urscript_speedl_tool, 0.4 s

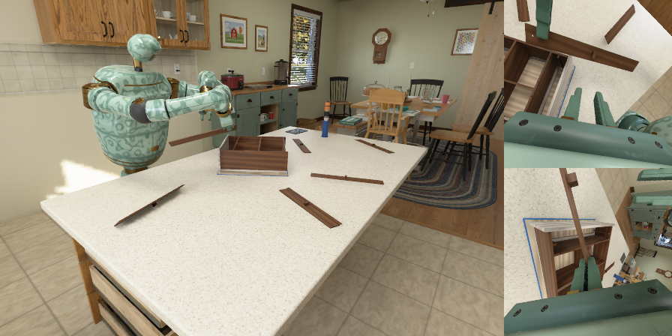R -102 267 1231, 9 69 71, -25 -68 69, 3. L -221 247 1347, 1 82 -57, -100 0 -2, 24. Base. Camera 1240, 0 35 94, 100 0 0

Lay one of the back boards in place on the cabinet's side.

speedl(in_tool([0.002, 0.044, 0.155, -0.36, 0.18, 0.52]), a=5) # right
rq_move(255) # right
speedl(in_tool([0.000, 0.000, 0.000, 0.00, 0.00, 0.00]), a=5) # left
rq_move(200) # left
set_base([0.000, 0.000, 0.000])
